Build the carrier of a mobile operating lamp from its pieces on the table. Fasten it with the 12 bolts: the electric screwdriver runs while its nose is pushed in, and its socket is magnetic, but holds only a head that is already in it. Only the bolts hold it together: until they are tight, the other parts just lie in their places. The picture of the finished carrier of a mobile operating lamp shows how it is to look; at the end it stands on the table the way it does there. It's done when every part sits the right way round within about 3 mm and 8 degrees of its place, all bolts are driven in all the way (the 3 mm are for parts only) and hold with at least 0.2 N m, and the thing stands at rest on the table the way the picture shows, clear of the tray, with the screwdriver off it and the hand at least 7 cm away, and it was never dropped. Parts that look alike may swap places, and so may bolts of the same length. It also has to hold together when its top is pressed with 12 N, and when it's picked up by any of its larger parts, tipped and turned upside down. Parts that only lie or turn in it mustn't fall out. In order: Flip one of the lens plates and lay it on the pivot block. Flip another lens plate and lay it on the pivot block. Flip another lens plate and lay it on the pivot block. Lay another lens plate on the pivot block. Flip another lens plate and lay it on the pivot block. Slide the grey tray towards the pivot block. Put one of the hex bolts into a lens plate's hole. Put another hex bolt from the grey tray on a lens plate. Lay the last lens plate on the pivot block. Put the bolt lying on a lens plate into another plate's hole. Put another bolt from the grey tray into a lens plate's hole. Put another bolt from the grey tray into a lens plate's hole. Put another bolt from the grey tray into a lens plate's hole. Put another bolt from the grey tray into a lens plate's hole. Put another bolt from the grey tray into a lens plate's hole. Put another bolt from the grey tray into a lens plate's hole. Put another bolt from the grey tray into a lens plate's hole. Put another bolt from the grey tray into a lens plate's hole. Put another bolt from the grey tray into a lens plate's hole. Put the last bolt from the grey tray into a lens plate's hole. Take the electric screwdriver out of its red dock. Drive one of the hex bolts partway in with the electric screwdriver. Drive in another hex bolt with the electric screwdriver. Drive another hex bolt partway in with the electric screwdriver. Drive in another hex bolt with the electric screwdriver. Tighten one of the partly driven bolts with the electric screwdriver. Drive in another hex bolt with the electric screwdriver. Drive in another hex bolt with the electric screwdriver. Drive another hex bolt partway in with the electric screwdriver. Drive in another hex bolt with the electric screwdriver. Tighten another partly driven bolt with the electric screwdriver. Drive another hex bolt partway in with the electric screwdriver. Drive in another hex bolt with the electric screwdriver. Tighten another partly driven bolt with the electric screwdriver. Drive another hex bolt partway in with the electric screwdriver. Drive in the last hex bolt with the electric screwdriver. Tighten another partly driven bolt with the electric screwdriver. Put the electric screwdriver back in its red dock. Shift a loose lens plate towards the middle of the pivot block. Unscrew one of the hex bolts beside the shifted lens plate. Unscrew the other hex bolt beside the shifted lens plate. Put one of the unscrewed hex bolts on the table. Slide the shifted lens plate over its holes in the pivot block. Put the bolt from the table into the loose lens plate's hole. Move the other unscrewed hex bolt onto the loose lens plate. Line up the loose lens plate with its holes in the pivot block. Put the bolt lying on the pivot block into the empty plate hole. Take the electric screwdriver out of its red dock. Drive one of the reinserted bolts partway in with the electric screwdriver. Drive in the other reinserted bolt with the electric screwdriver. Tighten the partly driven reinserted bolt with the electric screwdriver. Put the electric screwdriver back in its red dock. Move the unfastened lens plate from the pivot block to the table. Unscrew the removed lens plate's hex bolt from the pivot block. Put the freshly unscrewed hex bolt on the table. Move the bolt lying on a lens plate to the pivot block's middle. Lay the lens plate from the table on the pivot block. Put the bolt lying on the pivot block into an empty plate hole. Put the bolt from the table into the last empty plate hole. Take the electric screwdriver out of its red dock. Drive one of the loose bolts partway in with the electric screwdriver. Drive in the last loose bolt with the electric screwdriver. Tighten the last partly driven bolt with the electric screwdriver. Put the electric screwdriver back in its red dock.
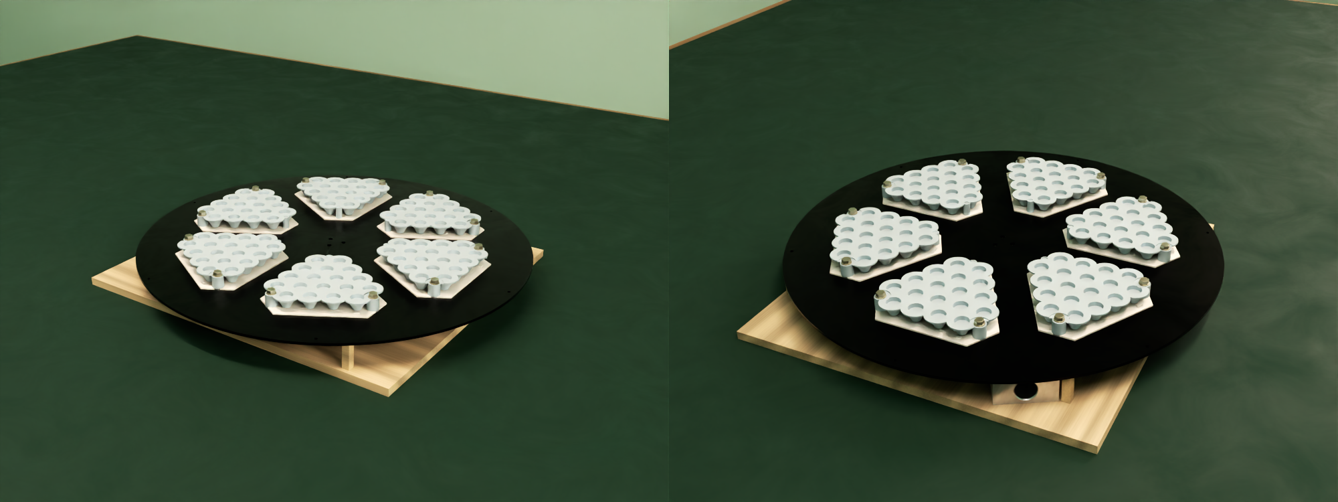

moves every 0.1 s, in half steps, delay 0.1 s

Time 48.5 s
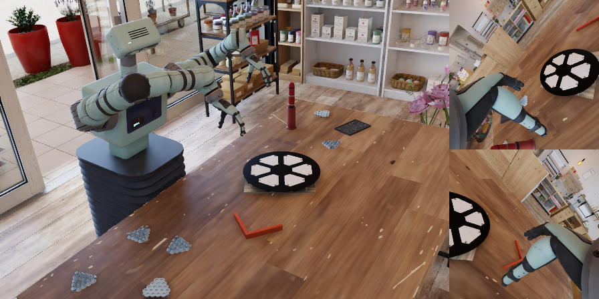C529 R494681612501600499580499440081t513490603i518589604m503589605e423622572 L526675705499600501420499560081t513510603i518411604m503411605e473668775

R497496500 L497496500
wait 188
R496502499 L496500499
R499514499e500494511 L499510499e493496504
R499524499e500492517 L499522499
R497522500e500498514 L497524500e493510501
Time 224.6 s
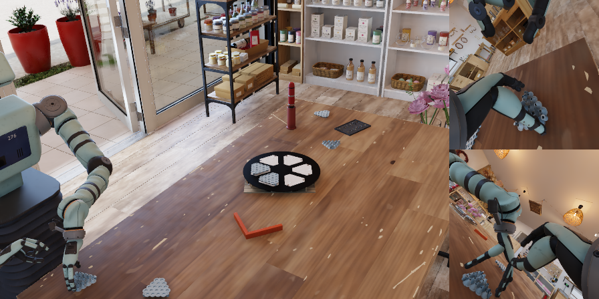C529 R348724509582556513555417508018t513518604i513560605m505536563e246745537 L368748509500600501495499600081t513508604i518413605m503413605e371710607

L500508503
L500506503
L499506501
L499506501
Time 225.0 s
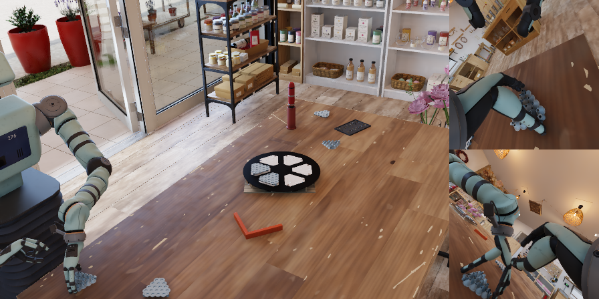C529 R348724509582556513555417508018t513518604i513560605m505536563e246745537 L368750509500600501495499600081t513508604i518413605m503413605e371711607

L500506503
L500496503
hold
hold
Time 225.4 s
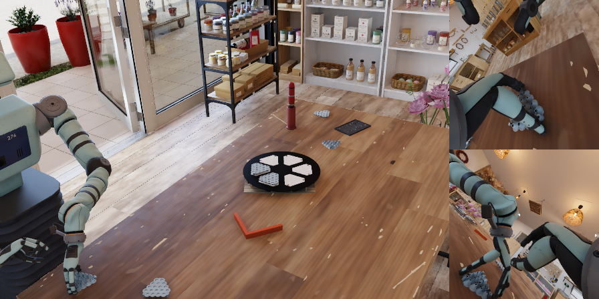C529 R348724510582555513555417508018t513518604i513560605m505536563e246745537 L368751509501600501495500600081t513508604i518413605m503412605e371711607

hold
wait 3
Lt500495501i500505501m500505500
L497500503t500490501i500511501m500510500
Lt500489501i500511500m500512500
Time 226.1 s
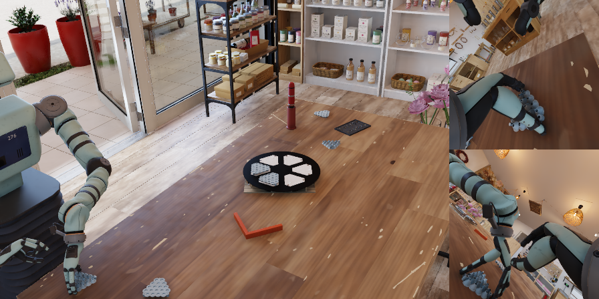C529 R348724509582556513555417508018t513518604i513560605m505536563e246745537 L368751509501600501495499600079t513507604i518416606m503415605e370711607

Lt500490500i500509499m500512500
Lt500503500i500509499m500499500
Lt501502500i500498500m501501500
Lt500498500
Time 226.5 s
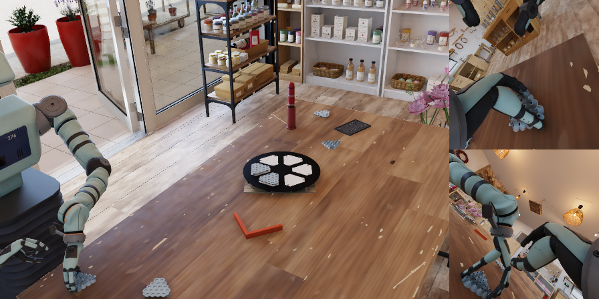C529 R348724510582555513555417508018t513518604i513560605m505536563e246745537 L368751509501600501495499600068t512504605i518428605m503419605e370711607

Li500499500m501504500
L500500503t500494501
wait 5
Lt500496500
Li499500500
Lt500497500
L500498503
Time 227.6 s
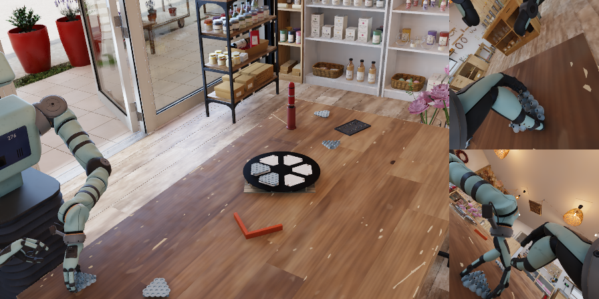C529 R348724510582555513555417508018t513518604i513560605m505536563e246745537 L368751509501600501495499600068t513503604i518425605m503419605e370711607

Li500501500
L500496503
L500492503
L500488503
L500486503
L501484504499500501500
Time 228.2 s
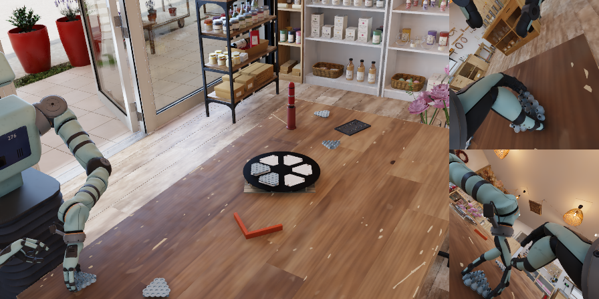C529 R348724509582555513555417508018t513518604i513560605m505536563e246745537 L368750509500600501495499600068t513503604i518425605m503420605e371711607

L501484504
L500482503499500507500
R501498504 L500480503497500514500
R504500504 L500478503498500518500
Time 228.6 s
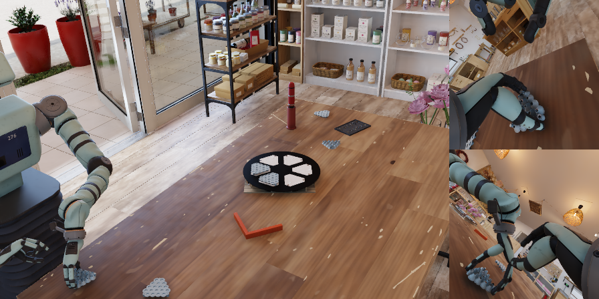C529 R348724510582555513555417508018t513518604i513560605m505536563e246745538 L368747509496600500495500600068t513503604i518425605m503420605e372710608

R507500504 L501478504497500520500
R508502503 L503478503496500521500
R510504502 L501478501497500523500
R510504502 L501476501497500523500m500503500
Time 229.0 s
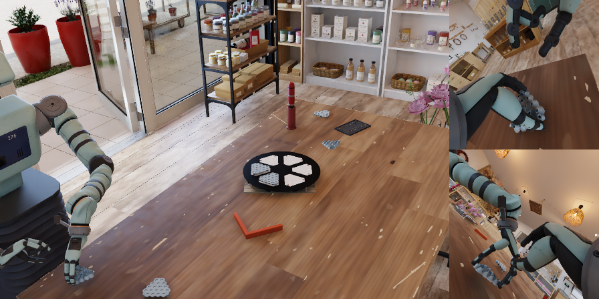C529 R350725510582555513555417508018t513518604i513560605m505536563e248745538 L368743509481598498495501600068t513503604i518425605m503420605e373709608

R510504502 L503478503496500521500
R508502503 L501478504496500521500
R508502503 L501480504496500521500
R508502503 L503480503497500520500
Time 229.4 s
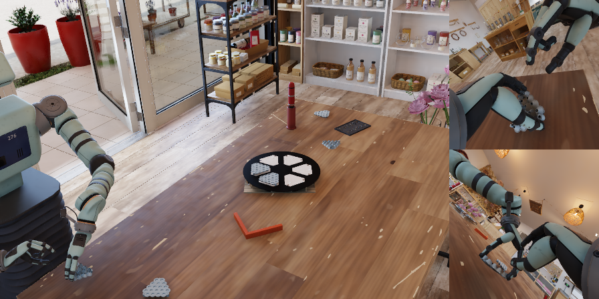C529 R352727510582555513555417508018t513518604i513560605m505536563e250745538 L369738509465593495495503600068t513503604i518426605m503421605e374709609

R508502503 L503478503498500521500
R506502503 L501478501497500523500
R504502501 L500482500497500520500
R501500501 L500484503497500514500
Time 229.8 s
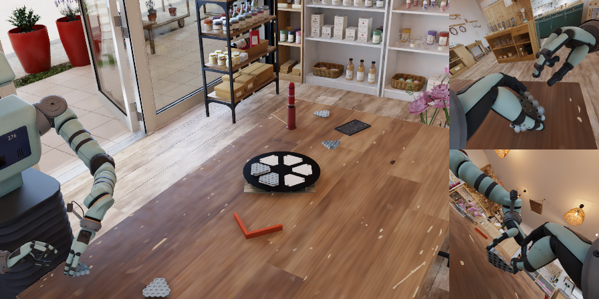C529 R354728510582555513555417508018t513518604i513560605m505536563e251745538 L369734509450586493494505600068t513503604i518426605m503421605e374708608

L500488503497498511500
L500492503
hold
hold
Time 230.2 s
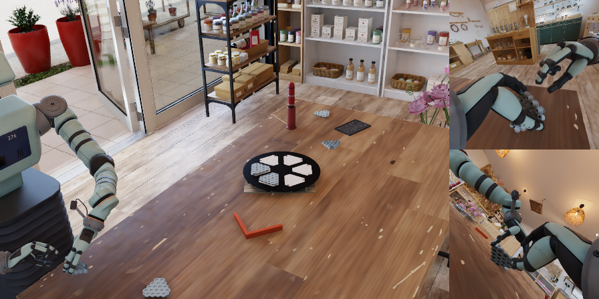C529 R354728510582556513555417508018t513518604i513560605m505536563e251745538 L369733509444582491493506600068t513503604i518426605m503421605e374709608

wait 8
R503498503 Lt499496500
R510502502501496504500
R517508503501492507500
R523512503501492504500 Lt500497501
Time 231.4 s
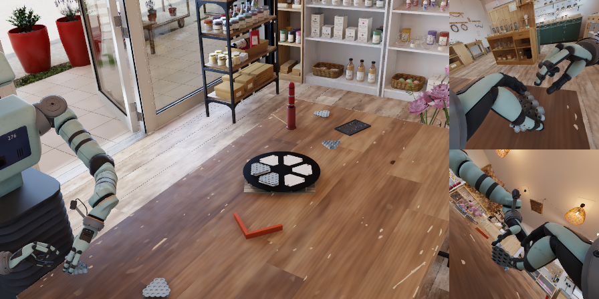C529 R356729510581557515556418509018t513518604i513560605m505536563e253744536 L369733509444583491493506600067t512503604i518426605m503421605e374709608

R525514503
R525514506
R521512507499500501500
R517510509
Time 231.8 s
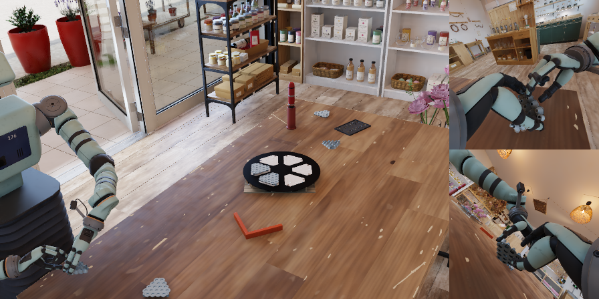C529 R362733510580558518557419510018t513518604i513560605m505536563e257744536 L369733509444583492493506600067t512503605i518426605m503421605e374709608

R511506506e509498494 Li499501500
hold
R500498503500500500500
hold
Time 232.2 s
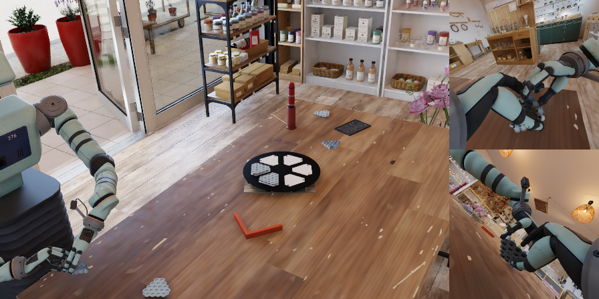C529 R364735511579558518558419510018t513518604i513560605m505536563e258744535 L369733509444583492493506600067t512503605i518426605m503421605e374709608

Rt500504500i500496500
R499496501t500505500
Ri500496500
Rt500504500i500496500
Rt500503500i500496500
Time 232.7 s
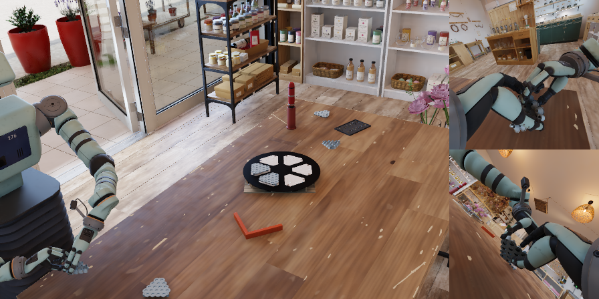C529 R364735511579558518558419510011t513522604i513557605m505536563e258744535 L369733509444583492493506600067t512503605i518426605m503421605e374709608

Rt500503500i500496500
Rt499503500i500495500
Rt499503500i500495500
Rt499504500i500495500
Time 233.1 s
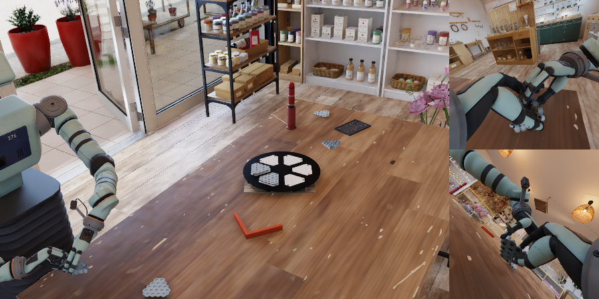C529 R364735511579558518558419510006t513526604i513552605m505536563e258744535 L369733509444583492493506600067t512503605i518426605m503421605e374709608

Rt500504500i500495500
Rt500504500i500495500
Rt501504500i501495500
Rt500504500i501495499
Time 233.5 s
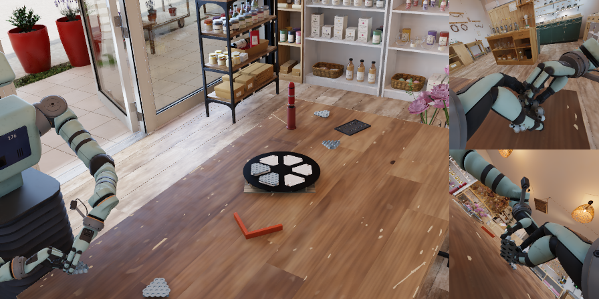C529 R364735511579558518558419510000t513530604i513547606m505536563e258744535 L369733509444583492493506600067t512503605i518426605m503421605e374709608

Rt500501500i500497499
Rt500504499i501494498m500500498
Rm500500497
Rt500505498i501494498
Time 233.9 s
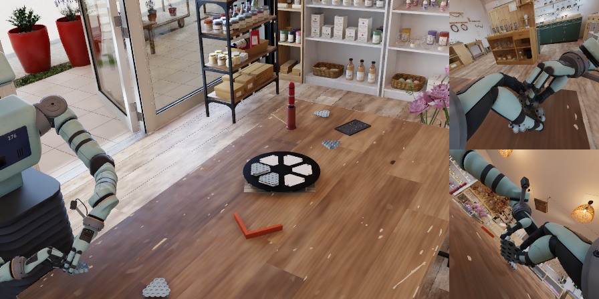C529 R364735511579558518558419510000t513531605i514545606m505536562e258744535 L369733509444583491493506600067t512503605i518426605m503421605e374709608

Rm500500497
hold
Rm500500498
Rm500500498
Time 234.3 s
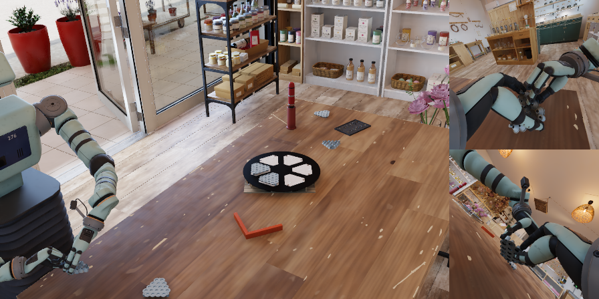C529 R364735511579558518558419510000t513531604i514544605m505536557e258744535 L369733509444583491493506600067t512503605i518426605m503421605e374709608

Rm500501498
hold
hold
Rt501505499
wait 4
Rt500505498
hold
hold
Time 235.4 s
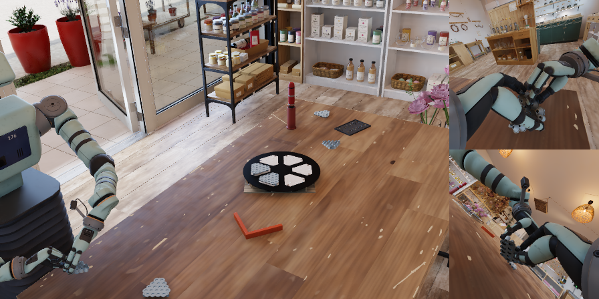C529 R364735511579558518558419510000t513531604i514544605m505537556e258744535 L369733509444583491493506600067t512503605i518426605m503421605e374709608

Lt500498500m500501500
L500496503t500499500m500501500
Lt500501500i500499500m500499500
Lt500502500i500498500m500498500
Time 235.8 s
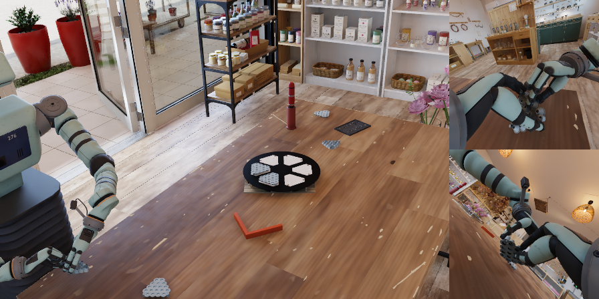C529 R364735511579558518558419510000t513531604i514544605m505537556e258744535 L369733509444583491493506600068t512504604i518426605m503421605e374709608

Lt500502500i500497500m500497500
Rt500505499 Lt500503500i500496500m500497500
L501494504t500505499i500489500m500492500
L504488504m501492500
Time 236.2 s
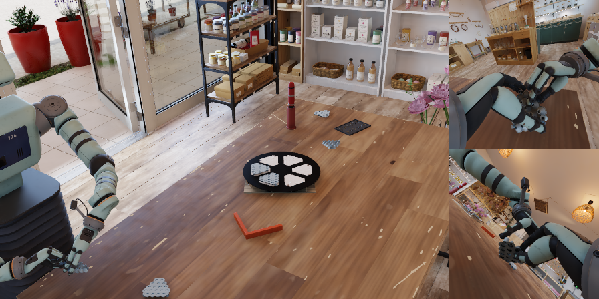C529 R364735511579558518558419510000t513532604i514544605m505537556e258744535 L369732509444583491493506600077t512508604i518420606m503417605e374709608

L511480506i500491499
L517472506
L518472504
L513478504t501500500
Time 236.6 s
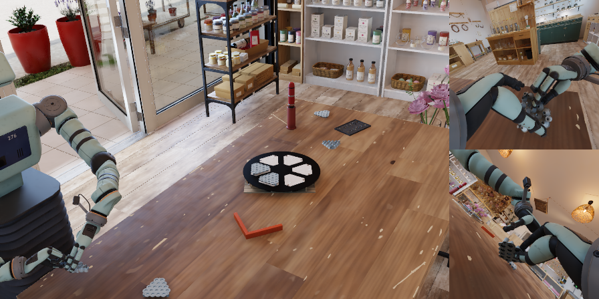C529 R364735511579558518558419510000t513532604i514544605m505537556e258744535 L373728509444583492493505600081t512510603i518412605m504411605e376706608

L507484504
hold
hold
hold
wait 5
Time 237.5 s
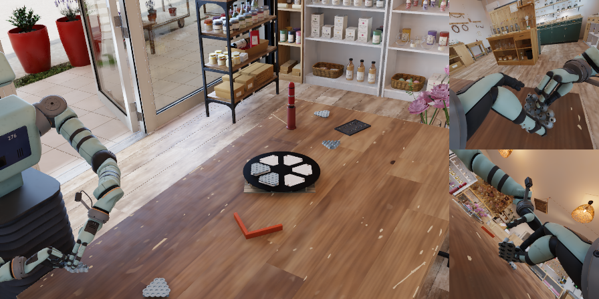C529 R364735511579558518558419510000t513532604i514544605m505537556e258744535 L374726510444583492493506600081t513510603i518412605m504411605e376705608

R499496504499498504500 L504492507
R500494508497498508500t501505498i501496499 L511486514501498499500
R501490516493496515500 L521482530503494494500
R503488525488492523500 L531480554504488490500
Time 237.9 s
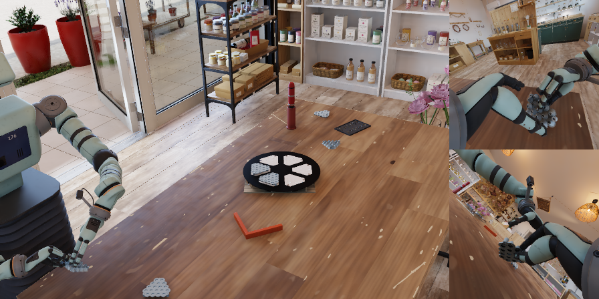C529 R364734512575564517563423513000t513532604i514544606m505537556e257743532 L377724513446584491491504599081t513510603i518412605m504411605e379705611

R505486531486490528500t501504499 L535482575507484487500
R505486531486492531500 L537484587509482486500
R504486533487492532500 L539488591510480485500
R502486531487490532500 L540490592511480483500
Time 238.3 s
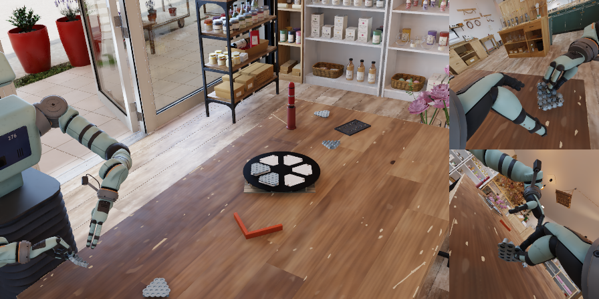C529 R364732519557581514577441525000t513532604i514543606m505537556e260739523 L385722531457590489477501597081t513510603i518412605m504411605e387707629

R504488530486490531500 L539492594511480483500
R504490530486490531500e543468464 L539490594511480483500
R504490530485490534500 L541490594511478483500
R505488531485490534500 L543490595510478485500e512484578
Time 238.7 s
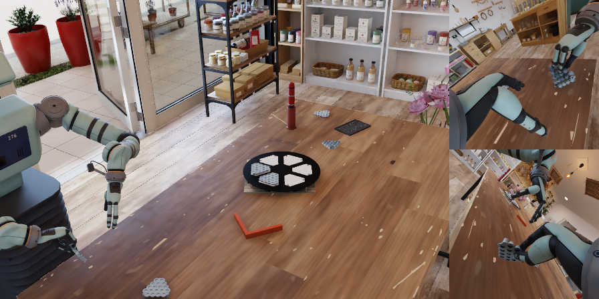C529 R365731525534594507586466537000t513532604i514543606m505537556e268731514 L395720552472595490461498592081t513510603i518412605m504411605e393704648

R505488531486492531500 L541490594510480485500
R505490531486490531500 L540490592511480483500
R504490530487490532500 L540492590511478483500
R504488530487492532500 L537494587511478483500e496478568
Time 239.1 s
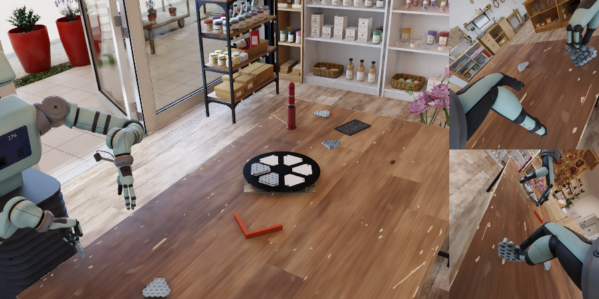C529 R365730532510599498589492545000t513532604i514543606m505537556e280721507 L404719572485599494446497584081t513510603i518412605m504411605e394699667

R505488531486492531500t502505499 L536492588511480483500
R505490531486490531500 L536488588511480483500
R502490531486490531500 L527488574509482486500
R502492531486490531500 L518492550506488492500
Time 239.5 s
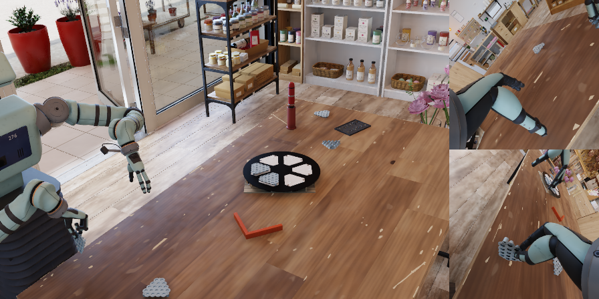C529 R366728538486598486584519551000t514533604i514543606m505537556e294710505 L412717591498600499434499575081t513510603i518412605m504411605e391693682

R504492530487490532500 L508494526504494496500
R504490527488492531500e558454522 L501496510
R501490521490494524500 L499496501
R500494517493496515500
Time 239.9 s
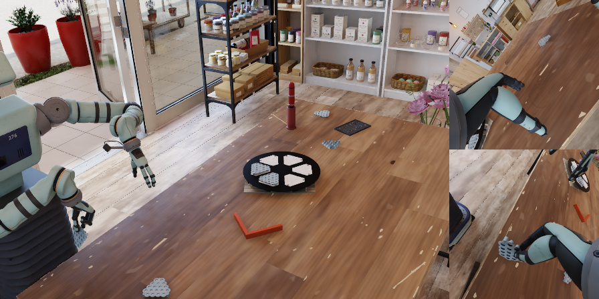C529 R367726544466591475574542553000t514533604i514543606m505537556e305699509 L414717595500600501432499573081t513510603i518412605m504411605e390691685

R497496508496498507500
hold
R497496500
R497496500500500500500
hold
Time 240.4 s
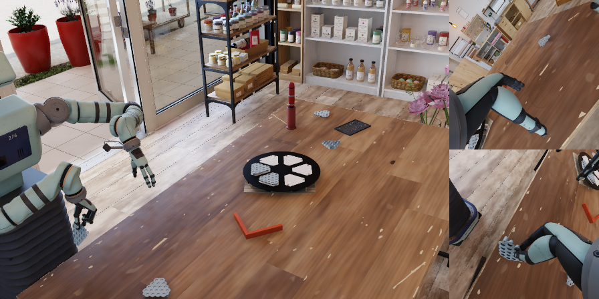C529 R367726545463589473572546552000t514533604i514543606m505537556e307697510 L414717594500600501432499573081t513510603i518412605m504411605e390691684

Rt500504499
hold
B501502500
Rt501504498 B503508500
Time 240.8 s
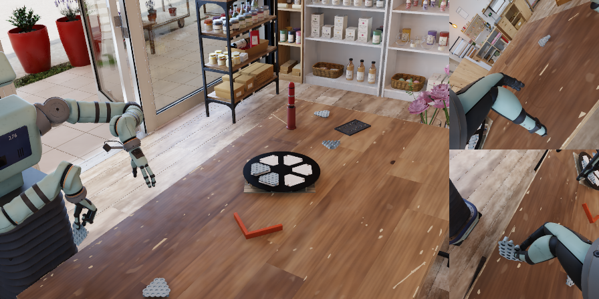C529 R367726545463589473572546552000t513533604i514543606m505537556e308697510 L414717594500600501432499573081t513510603i518412605m504411605e391691685

B506517500
L504500504500500500500 B509525500
B512532500
B515540500
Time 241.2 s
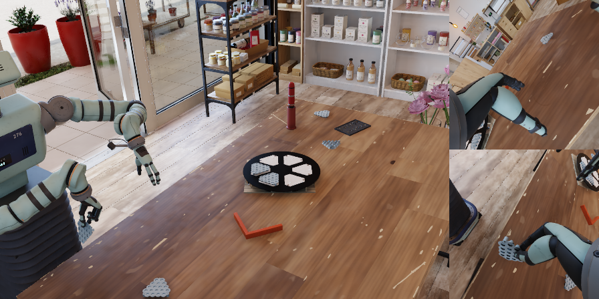C529 R374726549463589473572546553000t514533604i514543606m505537556e317697516 L421717599500600502432499573081t513510603i518412605m504411605e400691691

B517546500
B519551500
B521556500
B522559500
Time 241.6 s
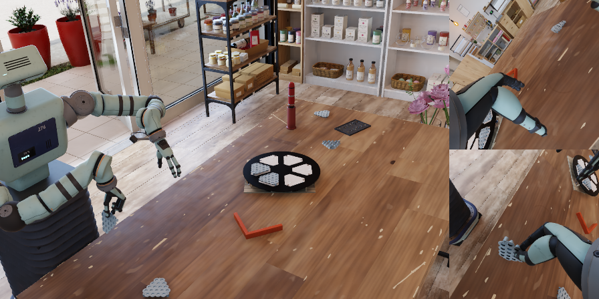C529 R393726562463589473572546552000t514533604i514543606m505537556e337697529 L440717612500600502432499573081t513510603i518412605m504411605e420691704

B523562500
B523564501
B523564501
L496496501 B524563500
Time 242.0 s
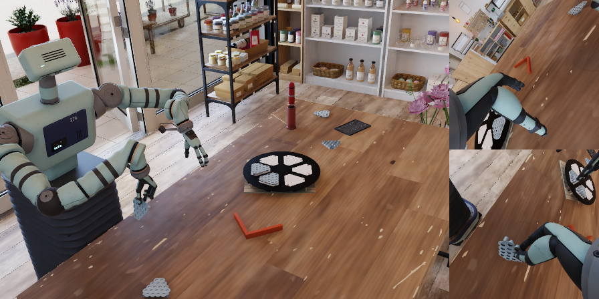C529 R419726579463589473572546552000t514533604i514543606m505537556e362697545 L466717628500600502431499573081t513510603i518412605m504411605e445691720

B523561500
B522558500
B520554500
B518550500
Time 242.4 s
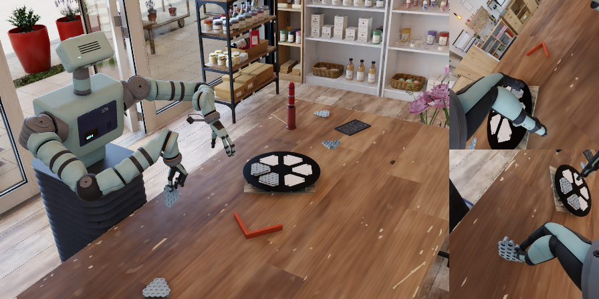C529 R443726594463589473572546552000t514533604i514543606m505537556e386697560 L490717644500600501431499573081t513510603i518412605m504411605e469691735

B516544500
B514537500
B511530500
Rt500504499 B508522500
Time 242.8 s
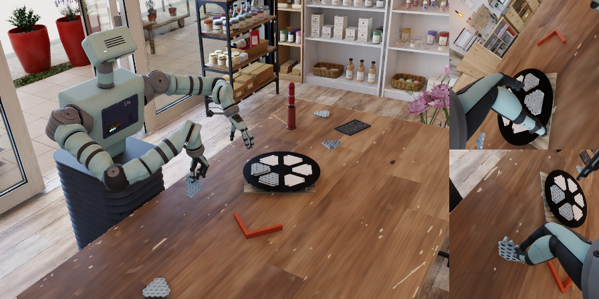C529 R459726605463589473572546552000t514533604i514543606m505537556e401697570 L506717655500600501431499573081t513510603i518412605m504411605e484691745

B505514500
B503506500
hold
Rt501504499
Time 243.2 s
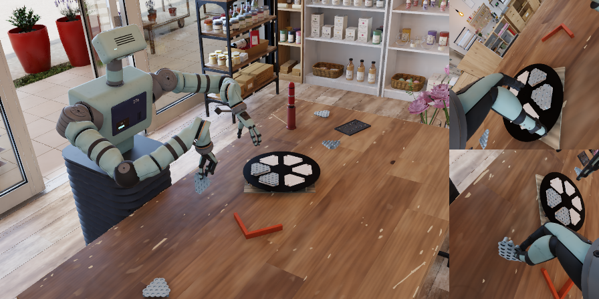C529 R464726608463589473572546552000t513533604i514543606m505537556e404697572 L511717658500600501431499573081t513510603i518412605m504411605e488691747

hold
hold
hold
hold
